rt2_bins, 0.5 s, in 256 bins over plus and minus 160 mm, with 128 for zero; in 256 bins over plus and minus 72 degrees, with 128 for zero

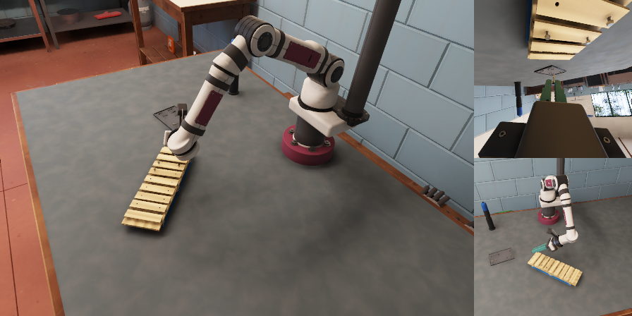R 391 -160 91, -25 -81 -53, 89 -41 22, 6. Camera 667 580 685, -42 -63 -66, -85 53 4

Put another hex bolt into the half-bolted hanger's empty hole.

0 161 192 119 101 161 159 255
